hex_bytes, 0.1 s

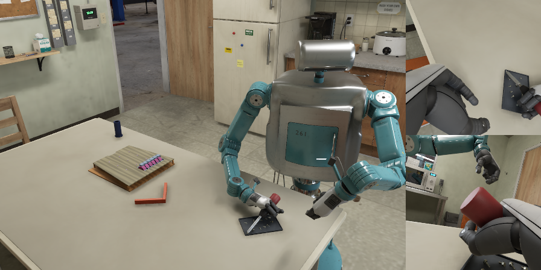R 275 878 1081, 68 65 -34, 17 -59 -79, 0, tips 35 64 102, 20 38 67, 5 38 65. L 345 721 938, -10 68 73, 66 -50 56, 14, tips 15 -26 124, 15 -68 125, 7 -44 74. Base. Camera 899, -1 43 90, 100 3 0

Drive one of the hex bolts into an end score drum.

8168007FF800800800FFF800800800800800800800800800800800800800800800D9F800800800800800800800800800800800800
